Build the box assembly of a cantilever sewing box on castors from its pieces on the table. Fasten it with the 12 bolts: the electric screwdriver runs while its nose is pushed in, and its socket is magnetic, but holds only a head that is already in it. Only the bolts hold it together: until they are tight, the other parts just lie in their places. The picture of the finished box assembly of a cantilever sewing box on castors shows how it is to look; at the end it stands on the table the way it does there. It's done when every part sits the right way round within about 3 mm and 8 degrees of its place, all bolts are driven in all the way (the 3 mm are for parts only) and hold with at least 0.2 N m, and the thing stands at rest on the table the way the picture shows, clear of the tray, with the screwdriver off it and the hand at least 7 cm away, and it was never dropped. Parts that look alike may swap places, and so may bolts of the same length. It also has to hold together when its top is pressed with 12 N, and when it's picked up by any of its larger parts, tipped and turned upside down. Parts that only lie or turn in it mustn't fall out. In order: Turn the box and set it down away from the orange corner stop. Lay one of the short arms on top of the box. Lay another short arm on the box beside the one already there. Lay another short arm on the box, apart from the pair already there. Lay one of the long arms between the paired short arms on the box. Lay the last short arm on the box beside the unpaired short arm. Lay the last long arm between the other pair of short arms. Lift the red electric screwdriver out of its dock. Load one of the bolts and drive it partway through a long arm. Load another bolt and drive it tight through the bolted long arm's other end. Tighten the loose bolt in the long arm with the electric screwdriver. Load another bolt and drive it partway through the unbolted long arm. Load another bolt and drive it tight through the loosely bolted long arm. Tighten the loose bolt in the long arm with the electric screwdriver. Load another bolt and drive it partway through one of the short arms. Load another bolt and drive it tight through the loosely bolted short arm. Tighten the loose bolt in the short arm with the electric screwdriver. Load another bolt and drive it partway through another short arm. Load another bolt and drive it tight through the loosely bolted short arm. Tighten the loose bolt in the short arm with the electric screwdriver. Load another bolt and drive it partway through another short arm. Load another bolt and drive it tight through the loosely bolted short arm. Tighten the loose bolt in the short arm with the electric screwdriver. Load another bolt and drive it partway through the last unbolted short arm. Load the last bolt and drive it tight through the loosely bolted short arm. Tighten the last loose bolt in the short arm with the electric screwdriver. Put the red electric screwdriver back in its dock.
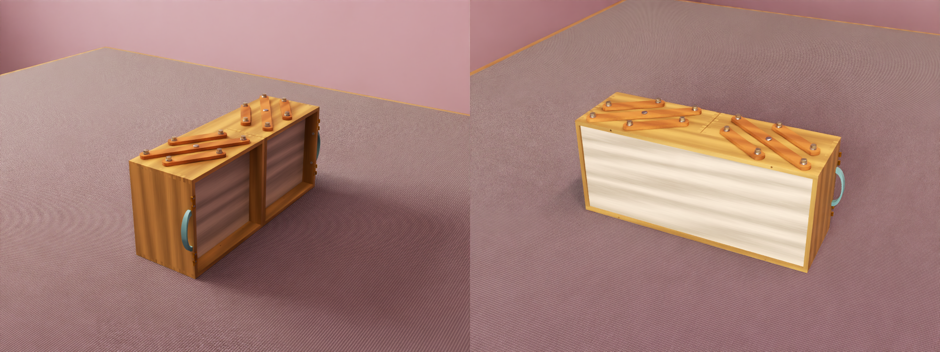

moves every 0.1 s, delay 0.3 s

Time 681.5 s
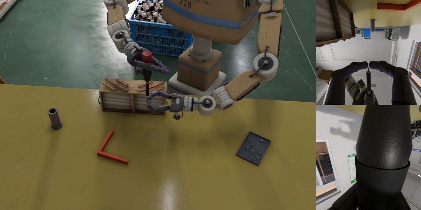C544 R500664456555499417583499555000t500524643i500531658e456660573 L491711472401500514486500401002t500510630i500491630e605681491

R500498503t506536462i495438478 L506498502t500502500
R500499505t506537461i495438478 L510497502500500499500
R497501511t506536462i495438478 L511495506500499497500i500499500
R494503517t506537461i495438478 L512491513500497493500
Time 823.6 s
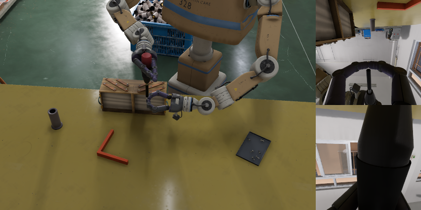C544 R490666453503500400600500503000t500524642i500531658e458667574 L490711472401500514486500401000t500507630i500494630e605686493

Rt508534464i492438478
Rt508534466i492438478
Rt508534464i492438478
Rt508534466i492438478
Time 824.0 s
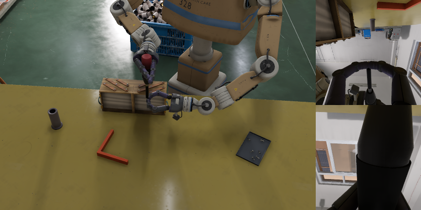C544 R488667453490501401599500490000t500524642i500531658e462669572 L490711472401500514486500401000t500507630i500494630e605686493

R500498502500500500500t508534464i492438478
Rt508534466i492438478
Rt508534464i492438478
Rt508534466i492438478
Rt508534464i492438478
Rt508533466i492438478
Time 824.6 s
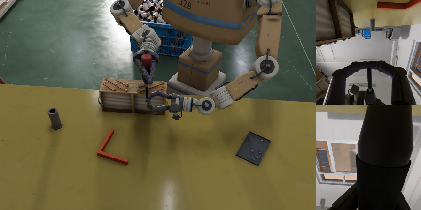C544 R488667453489500401599501489000t500524642i500531658e462669572 L490711472401500514486500401000t500507630i500494630e605686493

Rt508534464i492438478
Rt508534466i492438478
Rt508534466i492438478
Rt508534464i492438478
Rt508534466i492438478
Rt508535464i492438478
Rt508534466i492438478
Rt508534464i492438478
Rt508534464i492438478
Rt508534466i492438478
Rt508534464i492438478
Rt508534466i492438478
Rt508534466i492438478
Rt508534464i492438478
Rt508534464i492438478
Rt508534466i492438478
R500499502t508534464i492438478
R499500502t508534466i492438478
R499500502t508534466i492438478
R500500502t508534464i492438478
R501499502501498500500t508534464i492438478
R503498502501496500500t508534466i492438478
R502498503501495500500t508534464i492438478
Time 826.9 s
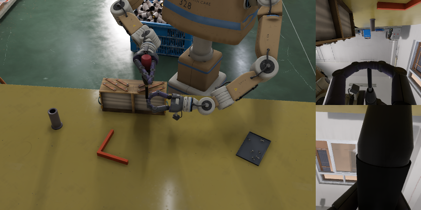C544 R488668453489500401599501489000t500524643i500531658e462669572 L490711472401500514486500401000t500507630i500494630e605686493

Rt508534466i492438478
R499499502500500500500t508534466i492438478
R499499501500503500500t508534464i492438478
R498498502501505500500t508534464i492438478
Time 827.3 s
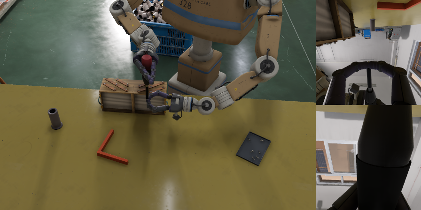C544 R489668453494500400600501494000t500524642i500531658e461669573 L490711472401500514486500401000t500507630i500494630e605686493

R497497502501506500500t508534466i492438478
R497497502500506500500t508534464i492438478
R498498502500506500500t508534466i492438478
R499499503501504500500t508534466i492438478
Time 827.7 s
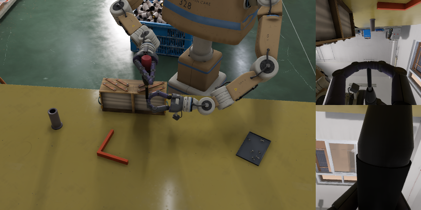C544 R488668453491500400600501491000t500524642i500531658e462670572 L490711472401500514486500401000t500507630i500494630e605686493

R500499503501501500500t508534464i492438478
R501498503501498500500t508534464i492438478
R501498502500496499500t508534466i492438478
R501498501500495499500t508534464i492438478
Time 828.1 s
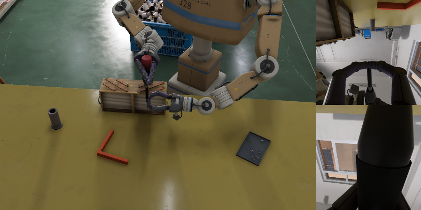C544 R487668454484500401599501484000t500524643i500531658e464670571 L490711472401500514486500401000t500507630i500494630e605686493

R501499501t508534466i492438478
R501498501t508534466i492438478
Rt508534464i492438478
Rt508534464i492438478
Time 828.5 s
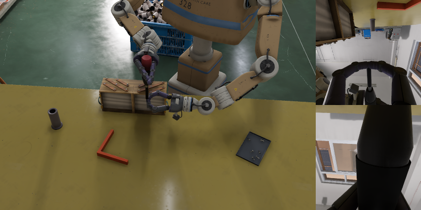C544 R487668454488500401599500488000t500524642i500531658e463670572 L490711472401500514486500401000t500507630i500494630e605686493

R500496502t508534466i492438478
R500494502t508534464i492438478
R500491502t508534466i492438478
R500490503501500500500t508534466i492438478
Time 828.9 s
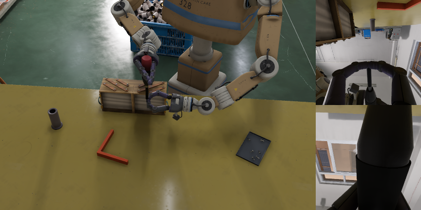C544 R488668453489500401599501489000t500524642i500531658e463670572 L490711472401500514486500401000t500507630i500494630e605686493

R501490502t508534464i492438478
R501492502t508534464i492438478
R500494501t508534466i492438478 Li500502499
Rt508534464i492438478
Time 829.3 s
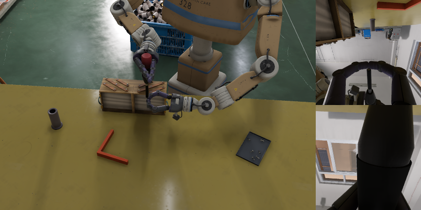C544 R488666454489500401599501489000t500524643i500531658e462669572 L490711472401500514486500401000t500507629i500495630e605686493

R500498502t508534466i492438478
Rt508534466i492438478
Rt508534464i492438478
Rt508534464i492438478
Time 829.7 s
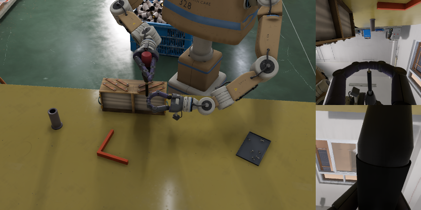C544 R488664453489500401599501489000t500524642i500531658e462668571 L490711472401500514486500401000t500507629i500495630e605686493

Rt508534466i492438478
Rt508534464i492438478
Rt508534466i492438478
Rt508534466i492438478
Rt508534464i492438478
Rt508534464i492438478
Rt508534466i492438478
Rt508534464i492438478
Rt508534466i492438478
Rt508534466i492438478
Rt508534464i492438478
Rt508534464i492438478
Rt508534466i492438478
Rt508534464i492438478
Rt508534466i492438478
Rt508534466i492438478
Rt508534464i492438478
Rt508534464i492438478
Rt508534466i492438478
Rt508534464i492438478
Rt508534466i492438478
Rt508534466i492438478
Rt508534464i492438478
Rt508534464i492438478
Rt508534466i492438478
Rt508534464i492438478
Rt508534466i492438478
Rt508534466i492438478
Rt508534464i492438478
Rt509534464i492438478
Rt508534466i492438478
Rt509534464i492438478
Rt508534466i492438478
Rt508534466i492438478
Rt509534464i492438478
Rt509534464i492438478
Rt508534466i492438478
Rt509534464i492438478
Rt508534466i492438478
Rt508534466i492438478
Rt509534464i492438478
Rt509534464i492438478
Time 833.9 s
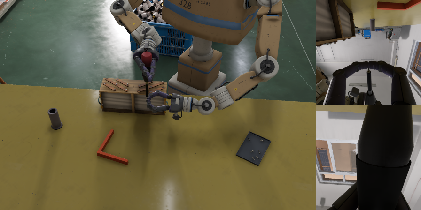C544 R488665453489500401599501489000t500524643i500531658e462669571 L490711472401500514486500401000t500507629i500495630e605686493

Rt508534466i492438478
Rt509534464i492438478
Rt508534466i492438478
Rt508534466i492438478
Rt509534464i492438478
Rt509534464i492438478
Rt508534466i492438478
Rt509534464i492438478
Rt508534466i492438478
Rt508534466i492438478
Rt509534464i492438478
Rt509534464i492438478
Rt508534466i492438478
Rt509534464i492438478
Rt508534466i492438478
Rt508534466i492438478
Rt509534464i492438478
Rt509534464i492438478
Rt508534466i492438478
Rt509534464i492438478
Rt508534466i492438478
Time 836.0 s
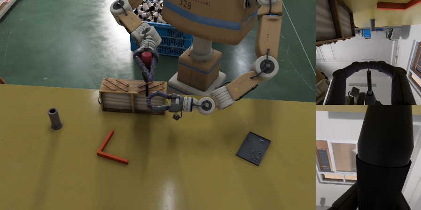C544 R488665453489500401599501489000t500524643i500531658e462669571 L490711472401500514486500401000t500507629i500495630e605686493

Rt508534466i492438478
Rt509534464i492438478 Lt500501500i500500499
Rt509534464i492438478 Lt500503500i500497500
Rt508534466i492438478 Lt500505501i500494501
Rt509534464i492438478 Li500494501
Rt508534466i492438478
Rt508534466i492438478 Lt500503500i500496500
Rt509534464i492438478 L501498502t500503500
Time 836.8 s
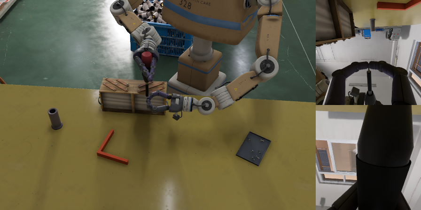C544 R488665453489500401599501489000t500524642i500531658e462669571 L490711472401500514486500401000t500509629i500493630e605686493

Rt509534464i492438478 L503498502i500497500
R499498503t508534466i492438478 L506498501
R498498504t509534464i492438478 L509497501
R495499508t509534466i492438478 L510494504500499498500
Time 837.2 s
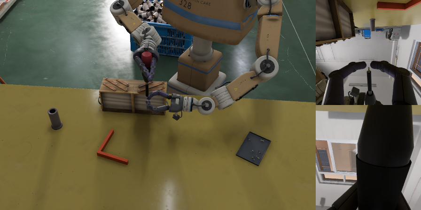C544 R488665453489500401599501489000t500524643i500531658e462669571 L490711472401500514486500401008t500513630i500488630e605686493

R492501513t509534466i492438478 L508490510500498496500
R486503520t509534464i492438478e482501515 L501484517500497494500
R482504526t509534464i492438478 L495478525500497492500
R479504530t509534466i492438478 L489476531499496490500
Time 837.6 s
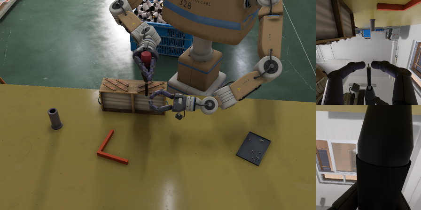C544 R487665454489500401599501489000t500524642i500531658e461669572 L493710472401501514486500401011t500514630i500486631e610685492

R478505532501499500500t509534464i492438478 L486477537499496488500
R478505532t509534466i492438478 L485480539500495488500
R478505531t509534466i492438478 L485483539500495488500
R478505531t509534464i492438478 L484487541499495488500e472489496
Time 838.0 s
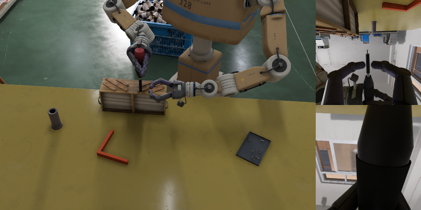C544 R480667464489500401599501489000t500524642i500531658e452670580 L492703481401512508492501400011t500514630i500486631e615683490

R478504530t509534464i492438478 L483491540499495488500
R479504531500499500500t509534466i492438478 L483495541499494488500
R480504531t509534464i492438478 L484500540499494488500
R481504531t509534466i492438478e485494531 L486503536499495489500
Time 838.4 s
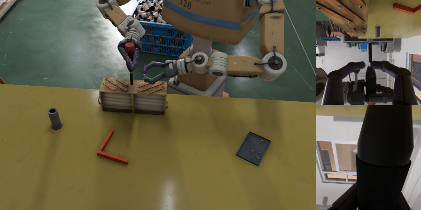C544 R470670476490501401599501490000t500524643i500531658e442672593 L485697497404529501499502400011t500514630i500486631e608679489

R481505530t509534466i492438478 L488505531499496491500
R483505525t509534464i492438478 L492504522500497493500
R487507520t509534464i492438478 L496502514500498496500
R491507514t509534466i492438478 L499500506500499498500
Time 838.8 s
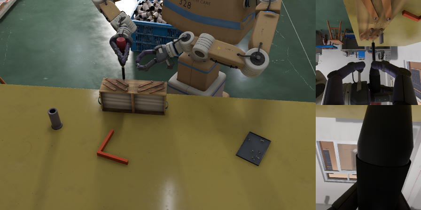C544 R461672489491500400600501491000t500524642i500531658e435672607 L478697513410544494507501400011t500514630i500486631e591676491

R496506508t509534464i492438478 L501500502
R499504504t509533466i492438478
R501502502t509534466i492438478
R502501501t509534464i492438478
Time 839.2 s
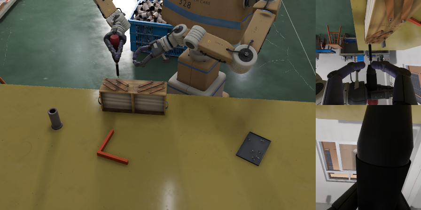C544 R455676498491500400600501491000t500524642i500531658e432671617 L475699519414550491510500401011t500514630i500486631e583676494

Rt509533466i492438478
R502498500t509534464i492438478
Rt509533466i492438478
Rt509534466i492438478
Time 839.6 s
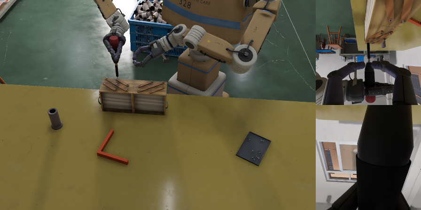C544 R454678499491500400600501491000t500524642i500531658e432672618 L475699519414550491510500401011t500514630i500486631e583676494

Rt509534466i492438478
Rt509534464i492438478
Rt509534466i492438478
Rt509535464i492438478
Rt509534466i492438478
Rt509534464i492438478
Rt509534466i492438478
Rt509534464i492438478
Rt509533466i492438478
Rt509534464i492438478
Rt509534466i492438478
Rt509534466i492438478
Rt509534464i492438478
Rt509534466i492438478
Rt509534464i492438478
Rt509534466i492438478
Rt509534464i492438478
Rt509533466i492438478
Rt509534464i492438478
Rt509534466i492438478
Rt509534466i492438478
Rt509534464i492438478
Rt509534466i492438478
Rt509534464i492438478
Rt509534466i492438478
Rt509534464i492438478
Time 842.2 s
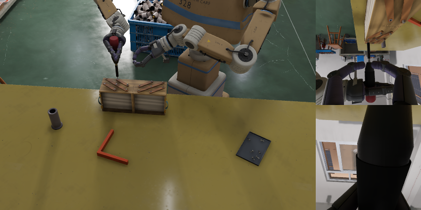C544 R454678499491500400600501491000t500524642i500531658e432672618 L475699519414550491510500401011t500514630i500486631e583676494

Rt509533466i492438478
R502498500t509534464i492438478
R502499499t509534466i492438478
Rt509534466i492438478
R502499500t509534464i492438478
R501500501t509534466i492438478
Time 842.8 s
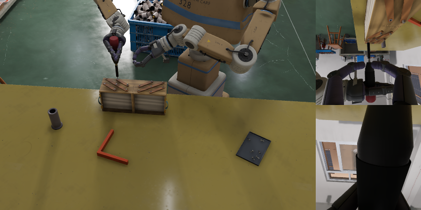C544 R454678499491500400600501491000t500524642i500531658e432672618 L475699519414550491510500401011t500514630i500486631e583676494

Rt509534464i492438478
R501500500t509534466i492438478
Rt509534464i492438478
R502499500t509533466i492438478
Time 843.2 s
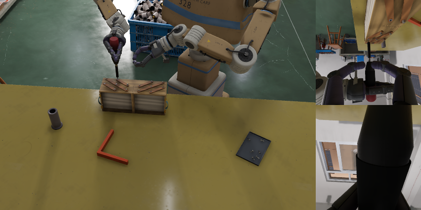C544 R454678498491500400600501491000t500524642i500531658e433672618 L475699519414550491510500401011t500514630i500486631e583676494

Rt509534464i492438478
R502498501t509534466i492438478
Rt509534466i492438478
Rt509534464i492438478
Rt509534466i492438478
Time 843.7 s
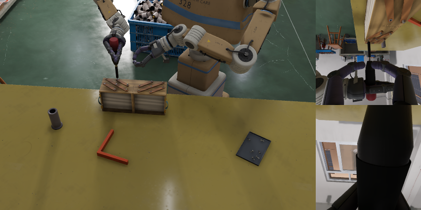C544 R454679498491500400600501491000t500524642i500531658e433673618 L475699519414550491510500401011t500514630i500486631e583676494

Rt509534464i492438478
Rt509534466i492438478
Rt509534464i492438478
Rt509533466i492438478
Rt509534464i492438478
Rt509534466i492438478
Rt509534466i492438478
Rt509534464i492438478
Rt509534466i492438478
Rt509534464i492438478
Rt509534466i492438478
Rt509534464i492438478
Rt509533466i492438478
Rt509534464i492438478
Rt509534466i492438478
Rt509534466i492438478
Rt509534464i492438478
Rt509534466i492438478
Rt509534464i492438478
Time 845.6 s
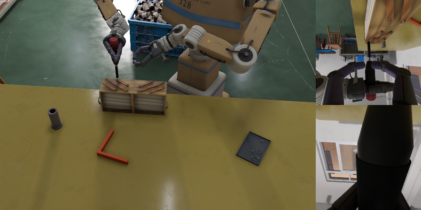C544 R454679498491500400600501491000t500524642i500531658e433673618 L475699519414550491510500401011t500514630i500486631e583676494

R502499501t509534466i492438478
Rt509534464i492438478
R502500501t509533466i492438478
Rt509534464i492438478
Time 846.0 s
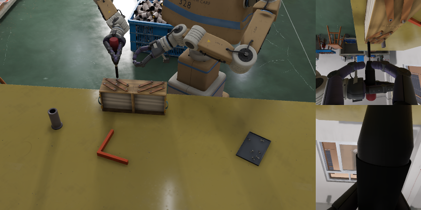C544 R454679498491500400600501491000t500524642i500531658e433673618 L475699519414550491510500401011t500514630i500486631e583676494

Rt509534466i492438478
R502499500t509534466i492438478
R502500500t509534464i492438478
R502501500t509534466i492438478
Rt509534464i492438478
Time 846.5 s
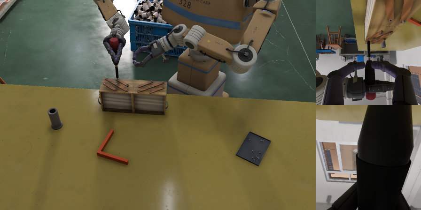C544 R454679498491500400600501491000t500524642i500531658e433673618 L475699519414550491510500401011t500514630i500486631e583676494

Rt509533466i492438478
Rt509534464i492438478
Rt509534466i492438478
Rt509534466i492438478
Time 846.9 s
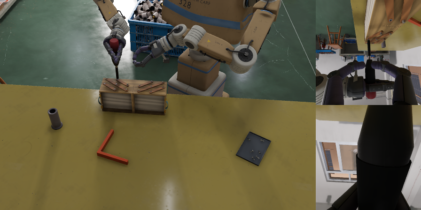C544 R454680498491500400600501491000t500524642i500531658e433673618 L475699519414550491510500401011t500514630i500486631e583676494

Rt509533466i492438478
Rt509534466i492438478
Rt509535464i492438478
Rt509534466i492438478
Rt509534464i492438478
Rt509534464i492438478
Rt509534466i492438478
Rt509534464i492438478
Rt509533466i492438478
Rt509534466i492438478
Rt509534464i492438478
Rt509533466i492438478
Rt509534464i492438478
Rt509534466i492438478
Rt509534466i492438478
Rt509533466i492438478
Rt509534466i492438478
Rt509535464i492438478
Rt509534466i492438478
Rt509534464i492438478
Rt509534466i492438478
Rt509534464i492438478
Rt509533466i492438478
Rt509534464i492438478
Rt509534466i492438478
Rt509534466i492438478
Rt509533466i492438478
Rt509534466i492438478
Rt509535464i492438478
Rt509534466i492438478
Rt509534464i492438478
Rt509534464i492438478
Rt509534466i492438478
Rt509534464i492438478
Rt509533466i492438478
Rt509534466i492438478
Rt509534464i492438478
Rt509533466i492438478
Rt509534464i492438478
Rt509534466i492438478
Rt509534466i492438478
Rt509533466i492438478
Rt509534466i492438478
Rt509535464i492438478
Rt509534466i492438478
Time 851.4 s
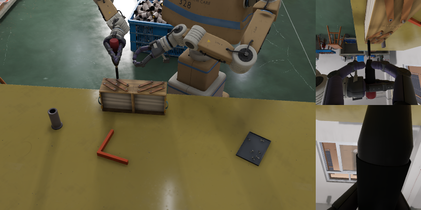C544 R454680498491500400600501491000t500524642i500531658e433673618 L475699519414550491510500401011t500514630i500486631e583676494

Rt509534464i492438478
Rt509534464i492438478
Rt509534466i492438478
Rt509534464i492438478
Rt509533466i492438478
Rt509534466i492438478
Rt509534464i492438478
Rt509533466i492438478
Rt509534464i492438478
Rt509533466i492438478
Rt509534466i492438478
Rt509533466i492438478
Rt509533466i492438478
Rt509534464i492438478
Rt509534466i492438478
Rt509534466i492438478
Rt509534464i492438478
R502499501t509534464i492438478
R502501501500499500500t509534466i492438478
R502502500499499500500t509534464i492438478
R502504500499500500500t509534464i492438478
R502504500499500500500t509534464i492438478
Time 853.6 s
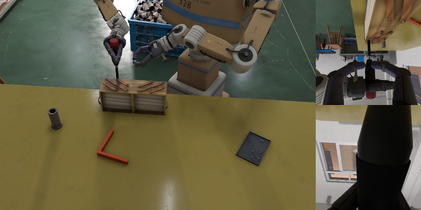C544 R454680498491500400600501491000t500524642i500531658e433673618 L475699519414550491510500401011t500514630i500486631e583676494

R501504500t509533466i492438478
Rt509533466i492438478
Rt509533466i492438478
Rt509534466i492438478
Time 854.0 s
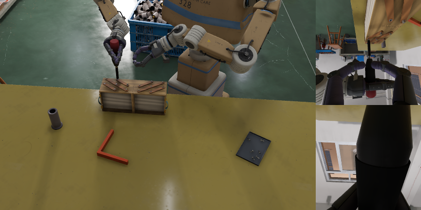C544 R454681498492500400600500492000t500524642i500531658e433674618 L475699519414550491510500401011t500514630i500486631e583676494

Rt509534466i492438478
Rt509534466i492438478
Rt509534466i492438478
R502503501t509534464i492438478
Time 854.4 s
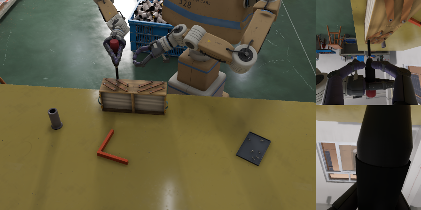C544 R454681498492500400600500492000t500524642i500531658e433674618 L475699519414550491510500401011t500514630i500486631e583676494

R501503501498500500500t509534466i492438478
R501504501t509535464i492438478
R501504500497501499500t509533466i492438478
R501505500497501498500t509534464i492438478
